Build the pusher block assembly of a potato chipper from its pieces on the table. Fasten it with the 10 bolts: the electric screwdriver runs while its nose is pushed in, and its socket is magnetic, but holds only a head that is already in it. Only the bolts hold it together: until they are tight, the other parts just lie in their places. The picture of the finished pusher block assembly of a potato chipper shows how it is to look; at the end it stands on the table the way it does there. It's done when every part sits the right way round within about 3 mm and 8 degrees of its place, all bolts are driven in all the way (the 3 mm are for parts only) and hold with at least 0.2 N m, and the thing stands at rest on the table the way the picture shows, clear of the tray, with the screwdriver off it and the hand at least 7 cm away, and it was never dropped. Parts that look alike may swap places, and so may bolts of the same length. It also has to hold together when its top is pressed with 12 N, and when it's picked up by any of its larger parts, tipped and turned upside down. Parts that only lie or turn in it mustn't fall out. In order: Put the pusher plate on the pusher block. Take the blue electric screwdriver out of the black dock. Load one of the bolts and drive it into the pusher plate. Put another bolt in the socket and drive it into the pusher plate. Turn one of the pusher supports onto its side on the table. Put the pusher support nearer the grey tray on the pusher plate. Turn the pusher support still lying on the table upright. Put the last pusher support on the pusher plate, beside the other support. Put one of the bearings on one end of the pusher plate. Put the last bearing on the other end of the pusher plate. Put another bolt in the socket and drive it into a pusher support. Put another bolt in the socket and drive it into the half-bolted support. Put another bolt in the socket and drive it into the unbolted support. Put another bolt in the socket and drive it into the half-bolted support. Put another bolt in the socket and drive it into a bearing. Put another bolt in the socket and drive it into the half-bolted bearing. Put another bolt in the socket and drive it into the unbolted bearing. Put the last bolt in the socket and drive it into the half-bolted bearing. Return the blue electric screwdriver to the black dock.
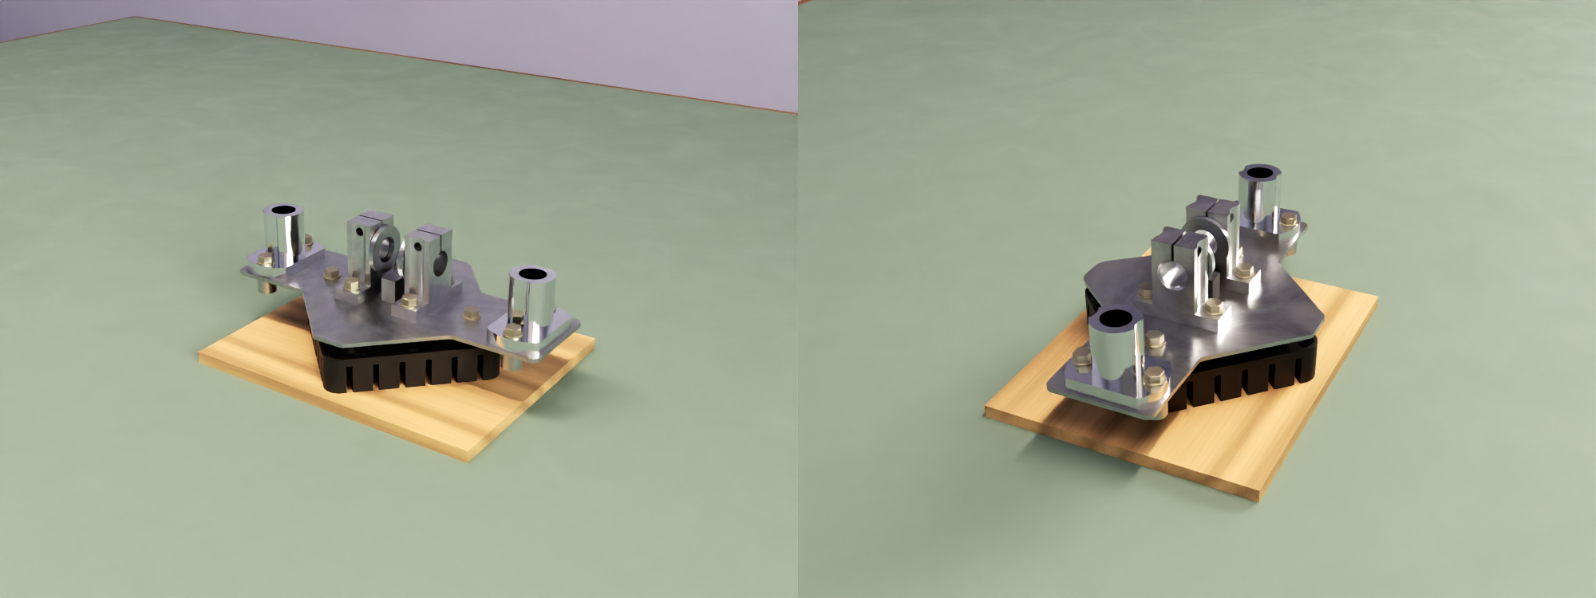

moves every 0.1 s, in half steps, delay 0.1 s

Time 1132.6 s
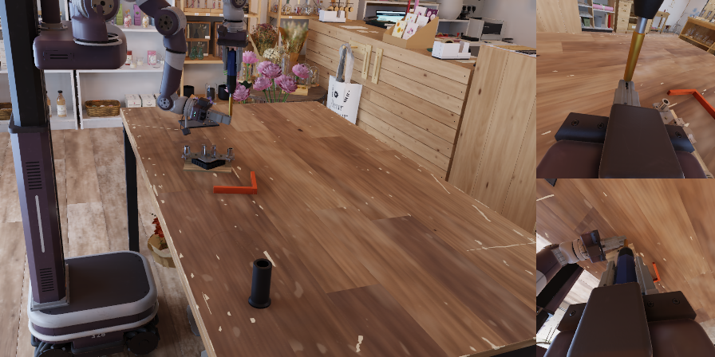C524 R476592679501600504599499484034e433489646 L476637678597520483483500401003e421557687

R499498501
R497502503
R496508501
R496508501
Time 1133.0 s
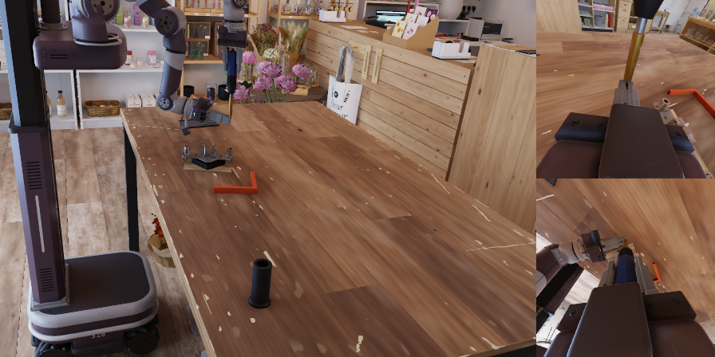C524 R476593679501600503599500484034e433490647 L476637678597520484483500401003e421557687

R497508500
hold
hold
R496498499
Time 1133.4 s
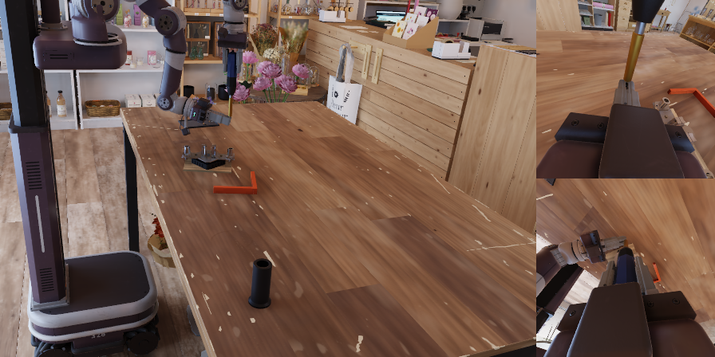C524 R476594679501600503599499484034e433490647 L476637678596521484483500401003e421557687

R496494499
R496494499
hold
hold
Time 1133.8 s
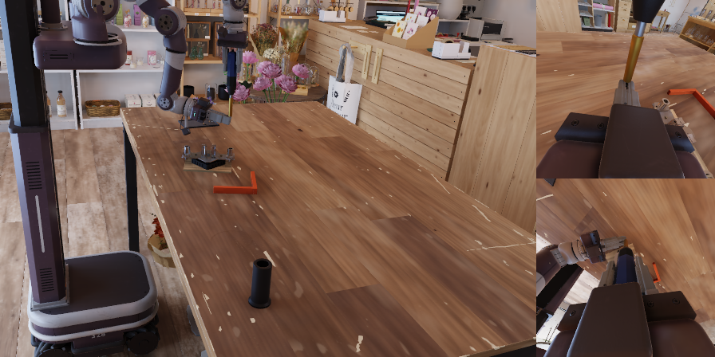C524 R476593679501600504599499484034e433490646 L476637678597520483483500401003e421557687

hold
hold
L497498500501500499521
hold
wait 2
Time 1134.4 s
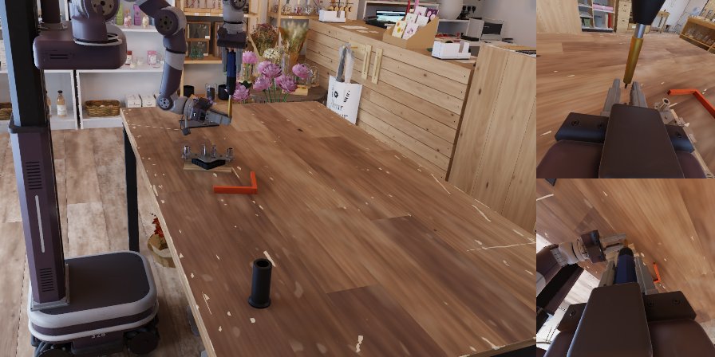C524 R476594679501600504599500484034e433490646 L476637678597520484483501401024e421557687

hold
hold
hold
hold
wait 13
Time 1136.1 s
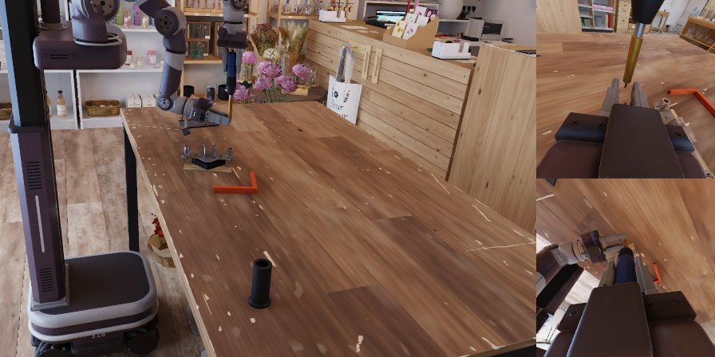C524 R476594679501600504599500484034e433490646 L476637678597520484483501401024e421557687

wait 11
R497494500 L496498501
R497490500 L490500501500500500483
R494488500 L476506499500502503500
R490486496 L460516494503506508500
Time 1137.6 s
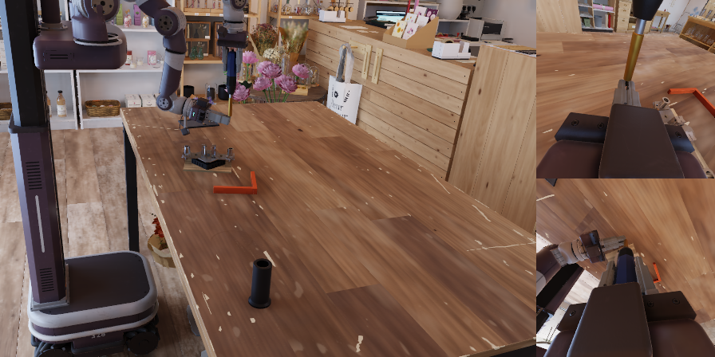C524 R475593679500600504599500484034e433489646 L474638678596521483483501402004e421557687

R477488483 L443526480506512517497
R459496467 L431532464507518524503
R496496499 L497498500500500500500
hold
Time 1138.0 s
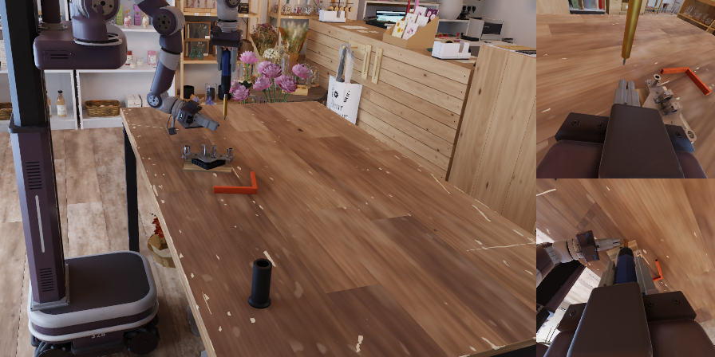C524 R472592676501600504599500484034e430487644 L466641675593529478477502403002e420557686

hold
L501498501
hold
hold
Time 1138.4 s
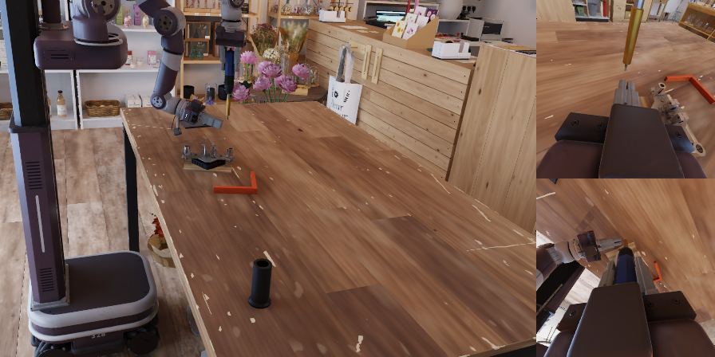C524 R474592678501600504599500484034e431488645 L469641677594527480479501402002e420557687

hold
hold
hold
hold
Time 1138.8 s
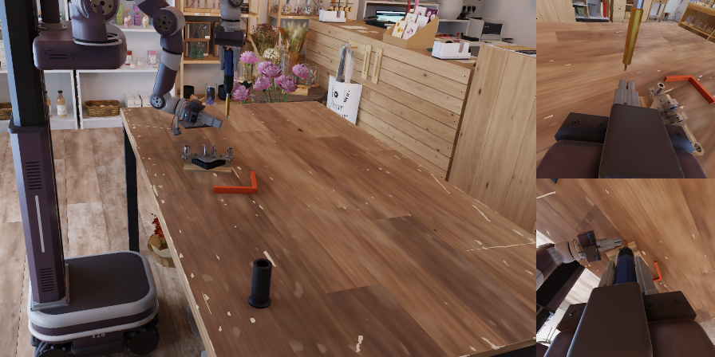C524 R474592677501600504599500484034e431488645 L469641677594527480479501402002e420557687

R497494500
hold
hold
hold
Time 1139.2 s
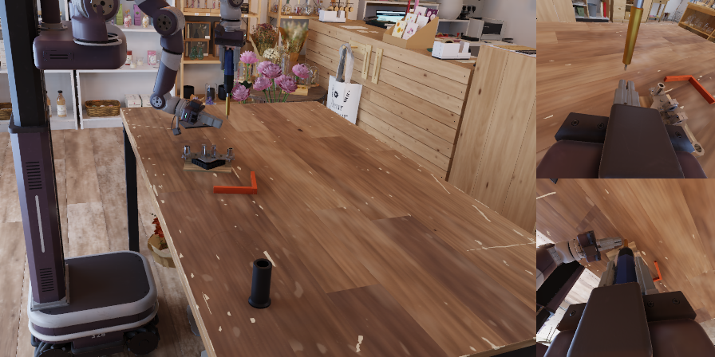C524 R474592677501600504599500484034e431488645 L469641677594527480479501402002e420557687

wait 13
L496498499
L487504493501504504500
L476512484504508510500
L456526470507514518500
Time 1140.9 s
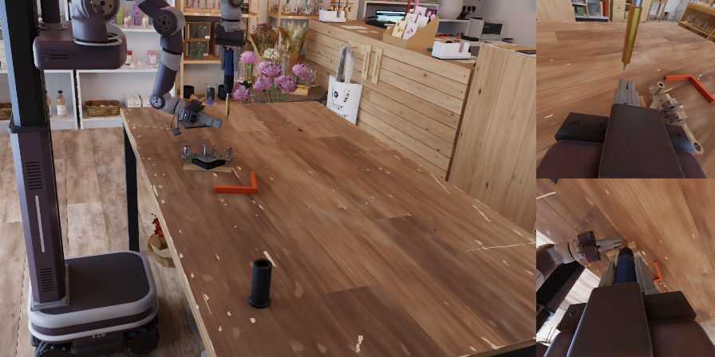C524 R474592677501600504599500484034e431488645 L467641676593529478477501403002e420556686

L436540456508520525500
R494496497 L425548448511524531500
R490498493 L424550443510526533500
R477500483 L441546452508520525500
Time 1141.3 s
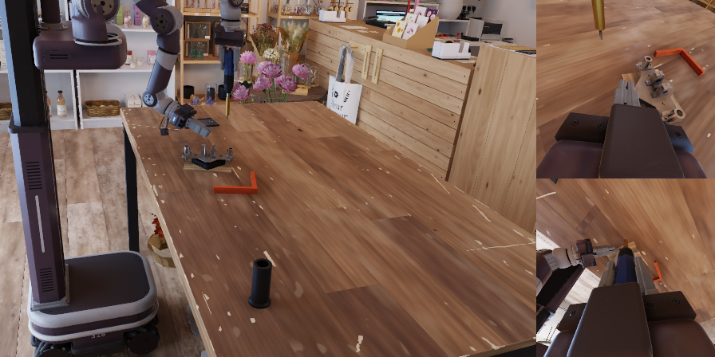C524 R473592677501600504599500484034e431487645 L454650666582548468463502407002e419555680

R463506472 L463542466507514518500
R445512456 L486536480503508511500
R431518445 L500528492
R424518440 L503524497
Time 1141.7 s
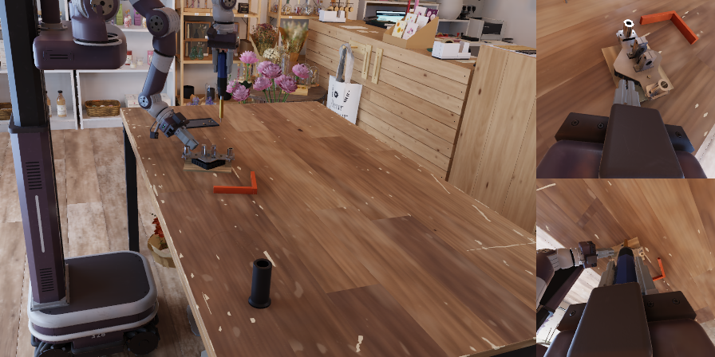C524 R465595670502600505599499484034e426483641 L448659660573558463455500411002e417559677

R424516440 L501518499
R427518440 L501512499
R431524445 L500508500
R446532457 L500504500
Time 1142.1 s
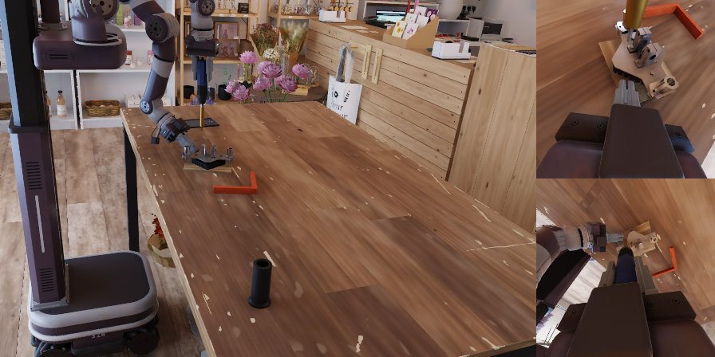C524 R450600657502600505599499484034e422481636 L449663659573558463455500411002e417562677

R465538470
R482540484 L499500501
R492538491
R496528499
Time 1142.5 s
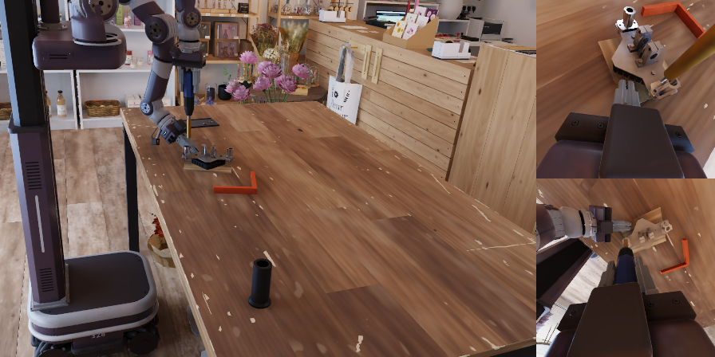C524 R443609652501600504599500484034e425486638 L450663659573558463455500411002e417562677

R494516500
R496504501
R497498500
hold
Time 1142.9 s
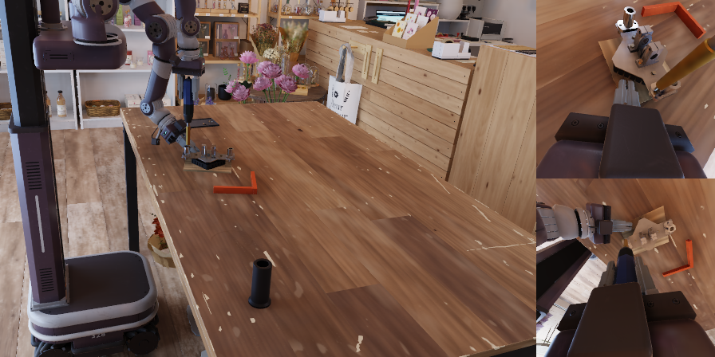C524 R443613652501600504599500484034e426488639 L449663659573558463455500411002e417562677

hold
hold
hold
hold
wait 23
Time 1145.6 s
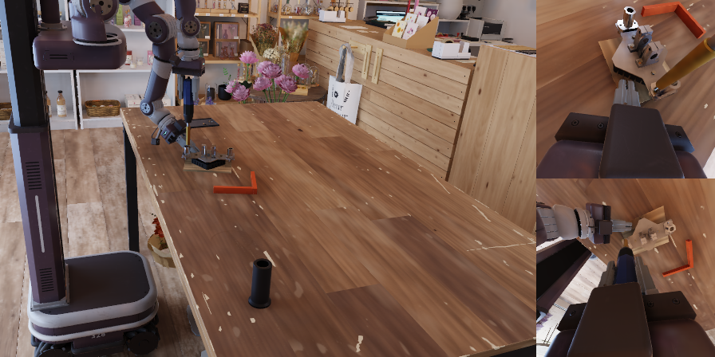C524 R443613652501600504599500484034e426488638 L449663659573558463455500411002e417562677

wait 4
R496498499
R494500497
R493502496
R496504496
R497504497
